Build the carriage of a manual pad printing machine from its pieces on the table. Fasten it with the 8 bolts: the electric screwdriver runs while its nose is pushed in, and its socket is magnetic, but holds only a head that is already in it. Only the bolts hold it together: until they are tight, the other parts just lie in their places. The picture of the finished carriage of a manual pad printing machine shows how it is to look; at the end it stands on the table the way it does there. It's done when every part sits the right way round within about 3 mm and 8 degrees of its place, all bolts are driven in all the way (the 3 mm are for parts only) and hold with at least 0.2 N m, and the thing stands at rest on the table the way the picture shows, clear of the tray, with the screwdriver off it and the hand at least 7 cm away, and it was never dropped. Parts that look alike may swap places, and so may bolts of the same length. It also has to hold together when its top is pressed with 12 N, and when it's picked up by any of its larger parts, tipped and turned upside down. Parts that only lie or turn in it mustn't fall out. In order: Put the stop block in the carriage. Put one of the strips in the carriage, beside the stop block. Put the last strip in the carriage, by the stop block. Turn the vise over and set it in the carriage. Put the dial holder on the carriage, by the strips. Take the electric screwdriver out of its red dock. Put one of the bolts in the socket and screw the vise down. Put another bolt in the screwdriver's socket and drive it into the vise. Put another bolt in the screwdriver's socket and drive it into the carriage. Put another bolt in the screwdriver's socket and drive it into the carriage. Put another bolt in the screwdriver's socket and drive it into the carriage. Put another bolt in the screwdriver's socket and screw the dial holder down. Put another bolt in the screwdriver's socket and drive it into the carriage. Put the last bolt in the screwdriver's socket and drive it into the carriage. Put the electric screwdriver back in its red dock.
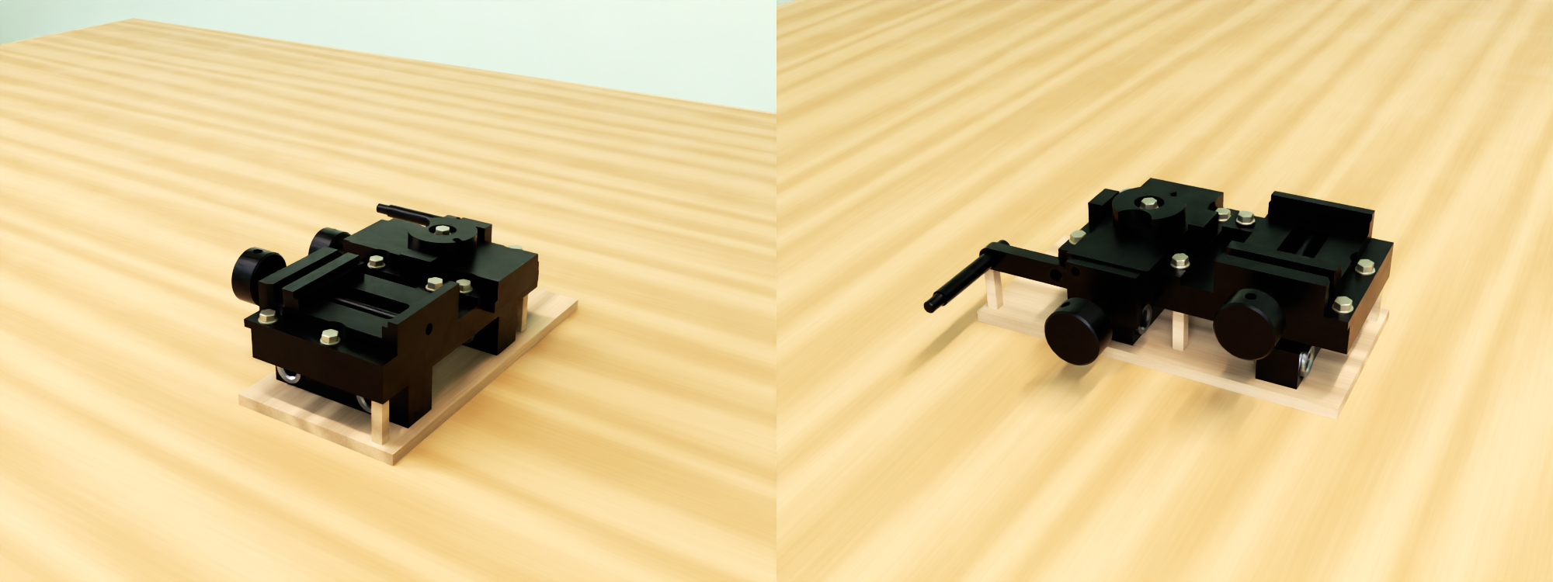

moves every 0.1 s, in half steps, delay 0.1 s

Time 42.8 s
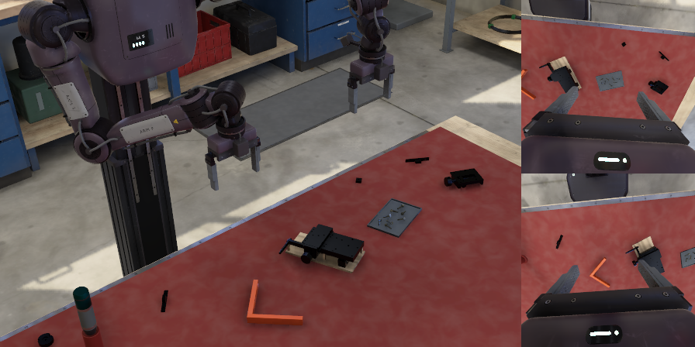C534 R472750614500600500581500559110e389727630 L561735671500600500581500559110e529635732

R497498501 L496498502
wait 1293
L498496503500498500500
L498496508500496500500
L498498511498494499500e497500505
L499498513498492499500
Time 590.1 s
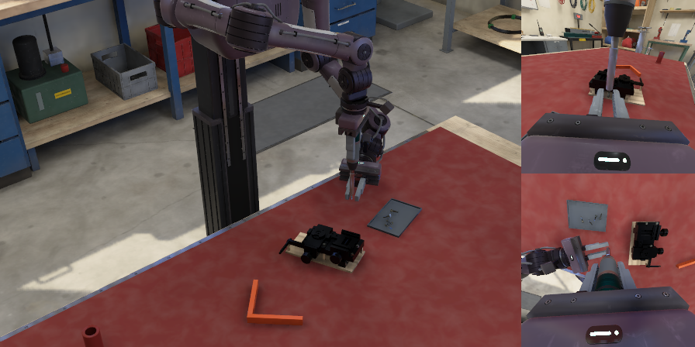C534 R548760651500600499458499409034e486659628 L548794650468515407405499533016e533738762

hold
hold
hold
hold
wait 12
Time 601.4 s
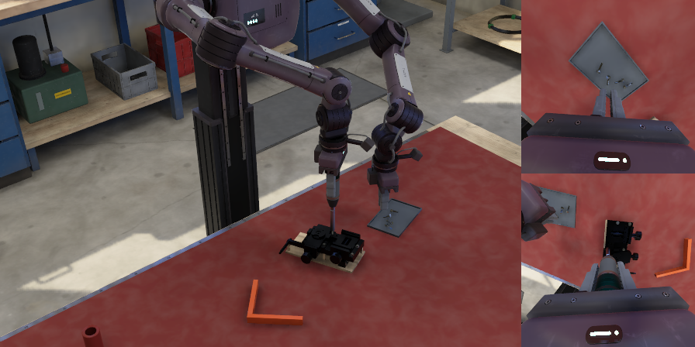C534 R533771627500600499468500405034e470662618 L570807655500600500511500401008e580713726

hold
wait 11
R497498501
R497504501
R496508502
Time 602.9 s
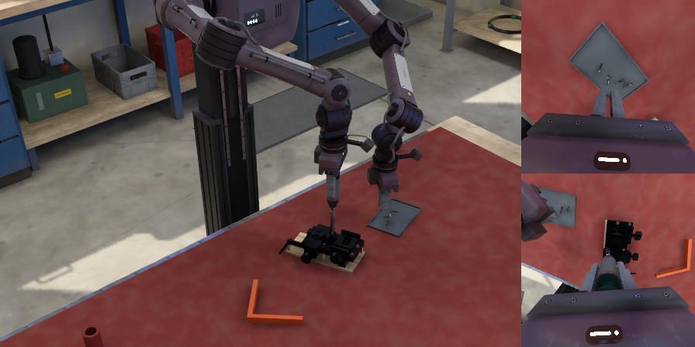C534 R533772627500600500468500405034e470663618 L570807655500600500511500401008e580713726

R496510502
R496512502
R496514502
hold
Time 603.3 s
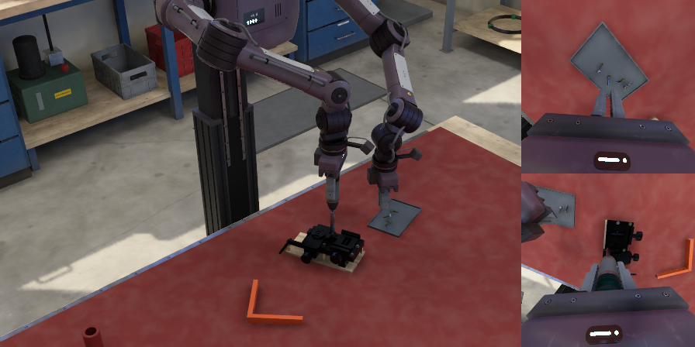C534 R533773627500600500468500405034e471664618 L570806655500600500511500401008e580713726

R497512501
hold
R496514502500498500500
hold
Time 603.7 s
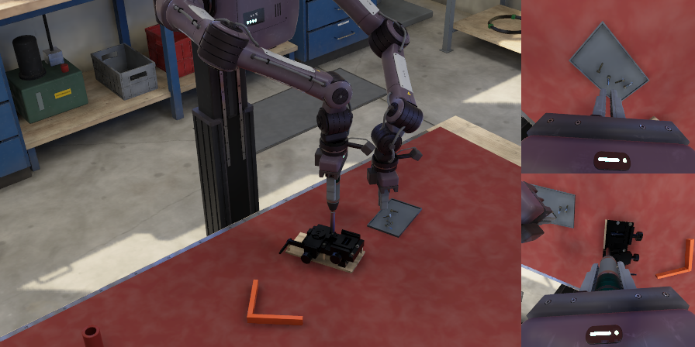C534 R533774627500600500468500405034e471664618 L570807655500600500511500401008e580713726

R495514501
R495514501
hold
R495516501
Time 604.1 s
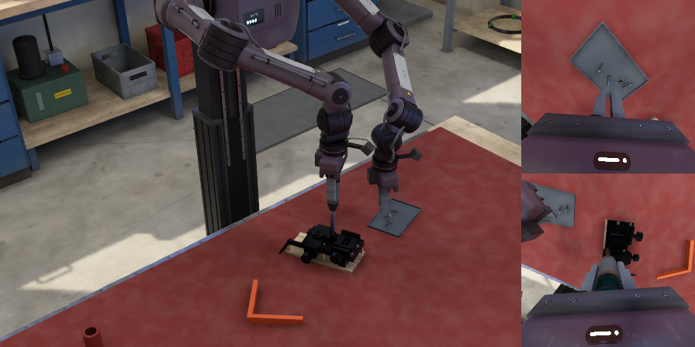C534 R533774627500600500468500405034e471664618 L570807655500600500511500401008e580713726

hold
hold
hold
hold
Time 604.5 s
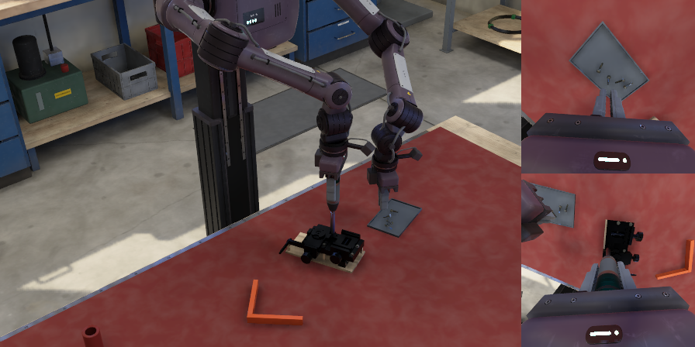C534 R533774627500600500468500405034e471664618 L570806655500600500511500401008e580713726

hold
R496514502
R496516502
hold
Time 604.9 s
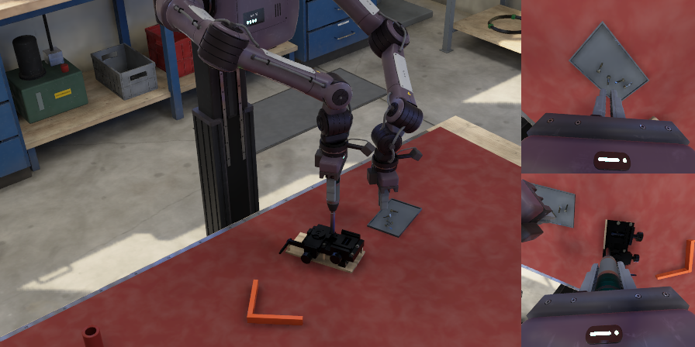C534 R533774627500600500468500405034e472664618 L570806655500600500511500401008e580713726

R495514501
hold
R495514501
hold
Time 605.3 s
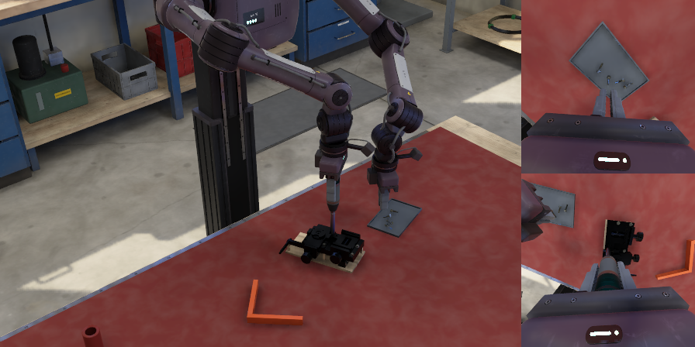C534 R533775627500600500468500405034e471664618 L570807655500600500511500401008e580713726

hold
R496514502
hold
R495514501
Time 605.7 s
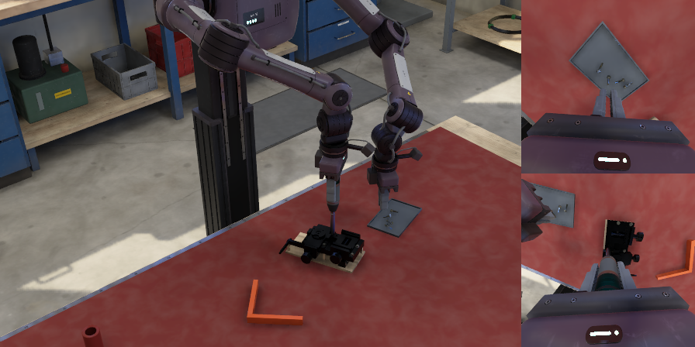C534 R533775627500600500468500405034e472665618 L570806655500600500511500401008e580713726

hold
R495514501
hold
R496514502
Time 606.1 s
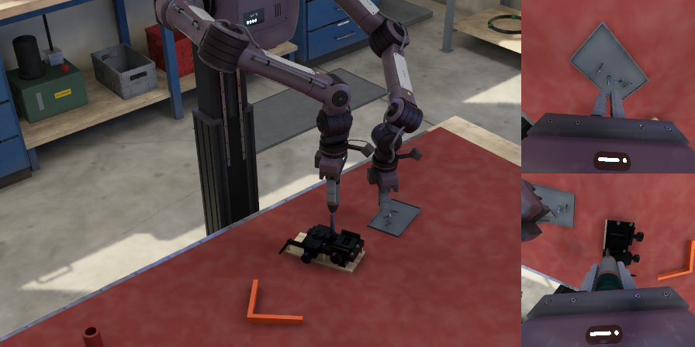C534 R533775627500600500468500405034e471665618 L570806655500600500511500401008e580713726

hold
hold
hold
hold
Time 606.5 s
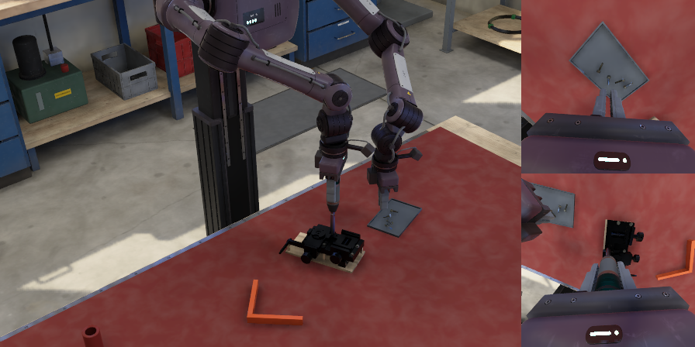C534 R533775627500600500468500405034e472665618 L570806655500600500511500401008e580713726

R495516501
hold
hold
hold
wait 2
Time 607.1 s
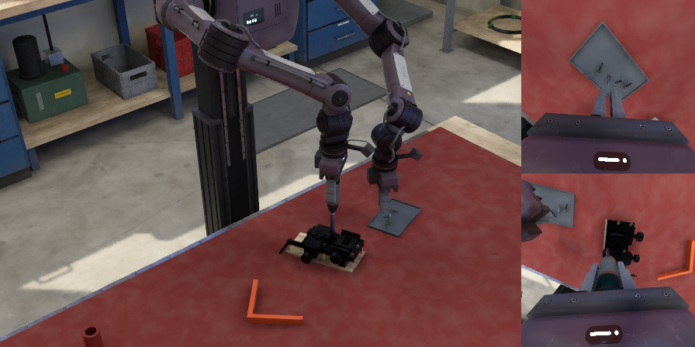C534 R533775627500600500468500405034e471665618 L570806655500600500511500401008e580713726

Re464594494
hold
hold
hold
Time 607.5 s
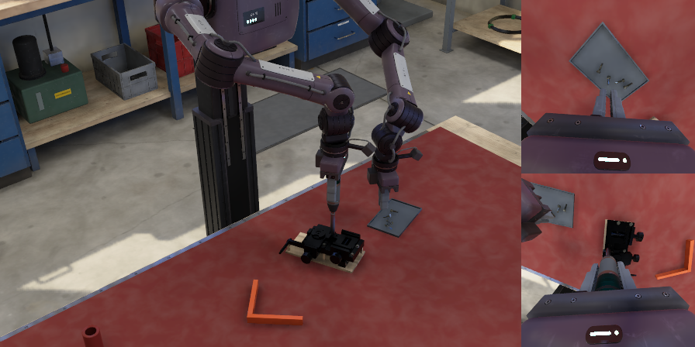C534 R533775627500600500469499405034e467675617 L570806655500600500511500401008e580713726

hold
hold
hold
hold
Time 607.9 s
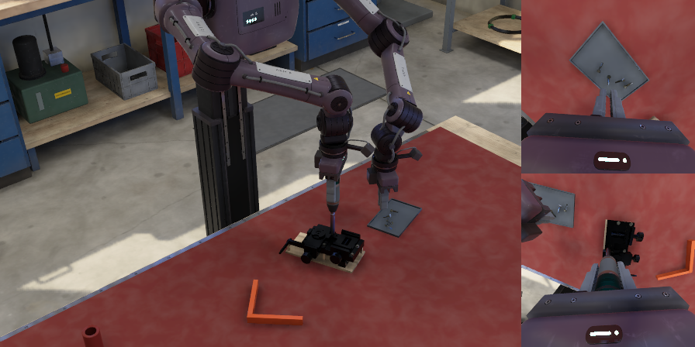C534 R533775627500600500468500405034e467675617 L570806655500600500511500401008e580713726

hold
hold
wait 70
R496512502 L502508501
R495502504 L505526503
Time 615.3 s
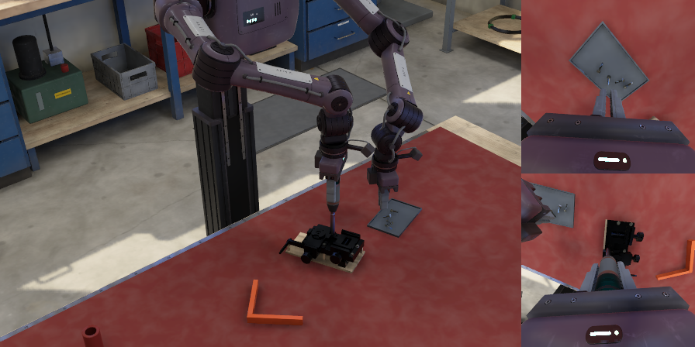C534 R533775627500600500468500405034e467675617 L570807655500600500511500401008e579713725

R497488505 L505536503
R497470505 L503534502
R497458505 L500528500
R498450503 L498520503
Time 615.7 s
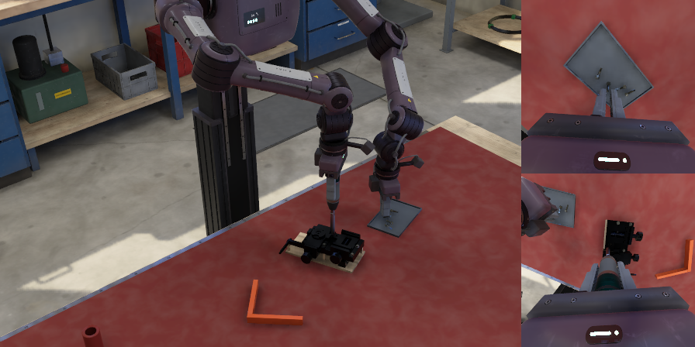C534 R533771627500600500468500405034e465673616 L571814655500600500511500401008e577714724

R496462502 L499510506
L499506506
R500496500
R500498500
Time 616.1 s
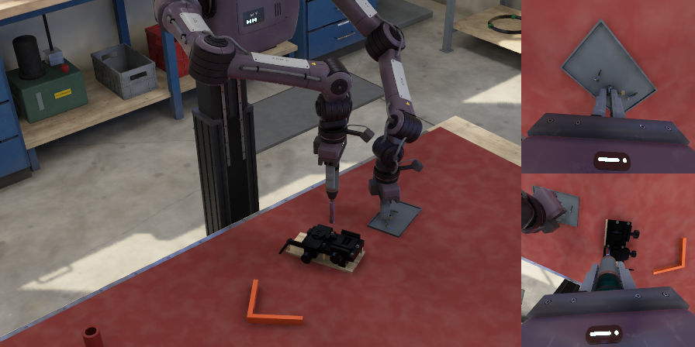C534 R533765627500600500468500405034e465671616 L571816656500600500511500401008e577715724

L498500499500500500492
hold
hold
hold
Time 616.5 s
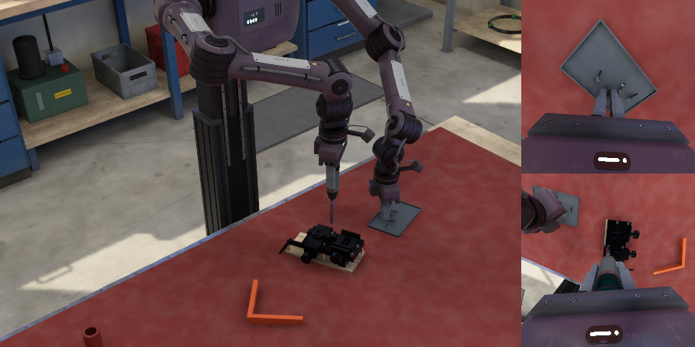C534 R533765627500600500468500405034e465670616 L571816656500600500511500401007e577715724

hold
hold
hold
hold
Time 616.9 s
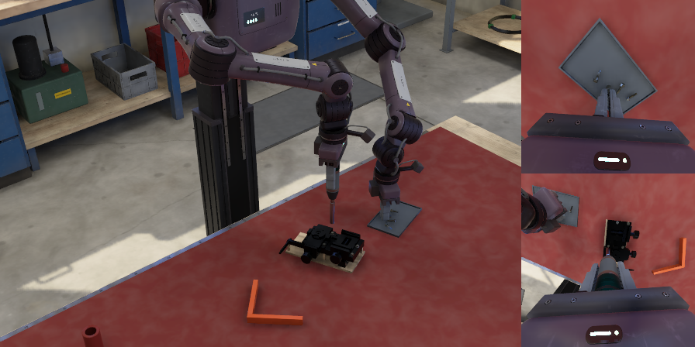C534 R533765627500600500468500405034e465670616 L571816655500600500511500401003e576715724

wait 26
L498498503500502500500
L493482503495508501500
L490464501488518504500
L484462500475536506500
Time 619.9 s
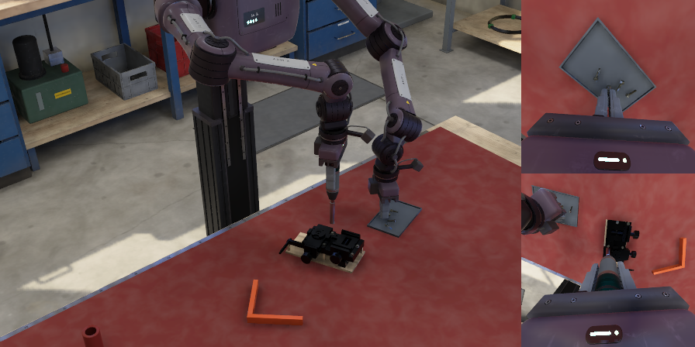C534 R533765627500600500468500405034e465671616 L570813655499600495504496400003e580714728

L475472499462552505500
L471478501456558503500
L474480500452560499500
L478482498450558493500
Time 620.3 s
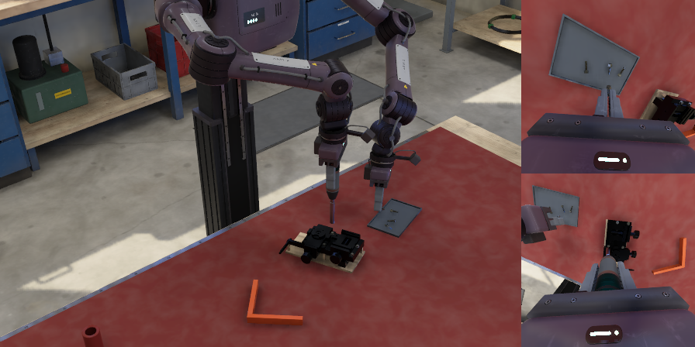C534 R533765627500600500468500405034e465670616 L565808655489594467463466413003e588710745

L478484498448556489500
L477482495447554484500
L477480495444552480500
L476482497443548474500
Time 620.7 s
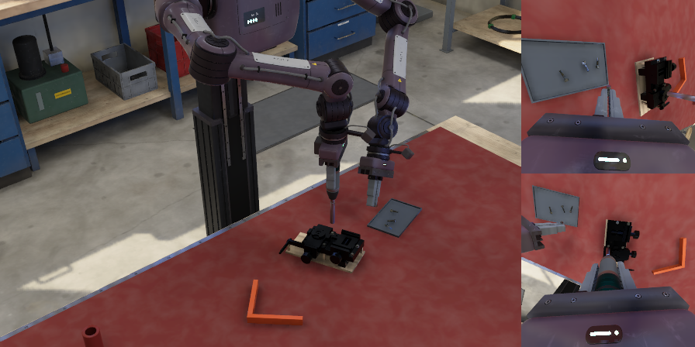C534 R533765627500600500468500405034e465670616 L561804654480580443433447448003e590708755

R500494504 L478482498441544471500
R510486522e517490506 L478480501440540468500
R522476544e537472513 L478480501441536466500
R533466560e553452521 L478480498440530463500
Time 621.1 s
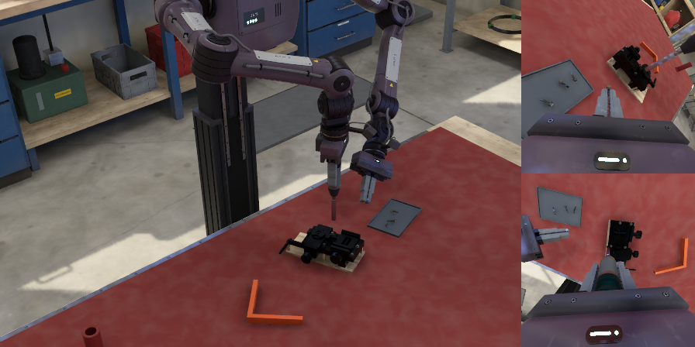C534 R535764630500600500468500405034e466670616 L556800654473554420412453498003e589709761

R541458572e559442529 L476478497440526461500
R540458573 L471478501441520459500e469536486
R534464568500502500500e548468532 L471478498446514462500
R524482550e539474528 L471488487464508475500
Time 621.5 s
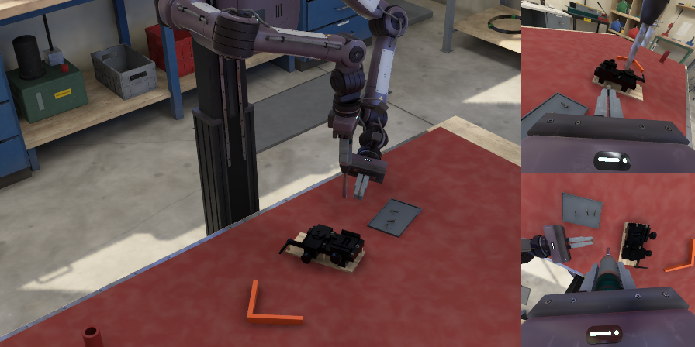C534 R544755646500600499468499405034e478659622 L551796654469524408405487529003e584715761

R512500531 L474496477484504488500
R506500513501500498500 L486496480494500494500
L495500492498500499500
hold
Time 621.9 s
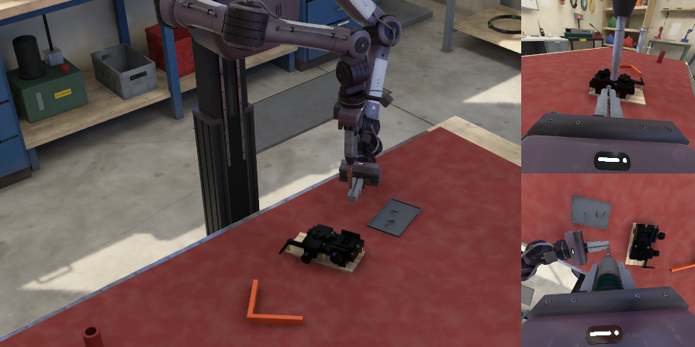C534 R547755651500600500467500405034e483657626 L548795650468515406405500532003e579721757

hold
hold
hold
L497498501
hold
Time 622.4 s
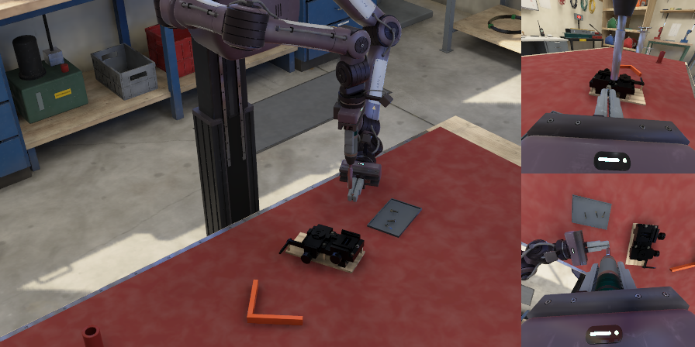C534 R547755651500600500468500405034e483657626 L548795650468515406405500532003e579721757

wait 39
R498500499500506500500
R499504497500520500500
R502506497500530500500
R504506498498536499500
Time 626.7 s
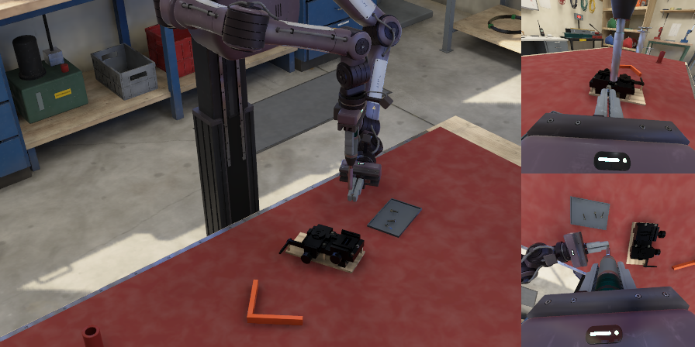C534 R547756651500600500458500409034e484659626 L548795650468515406405500532003e579720757

R503508499498532499500
R500506500500524500500
R497502501500516500500
hold
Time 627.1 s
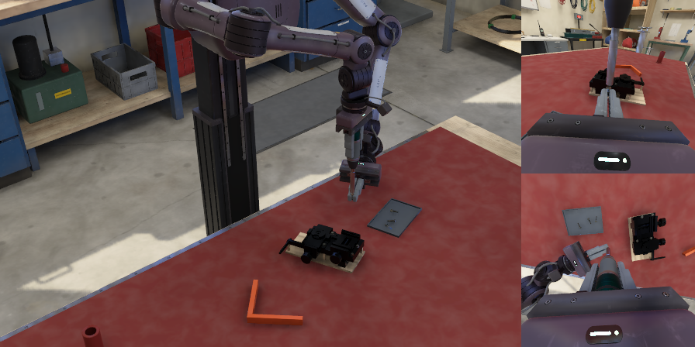C534 R549758650500600499440499420034e484661626 L548795650468515406405500532003e579720757

R496498500
hold
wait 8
R498496503
hold
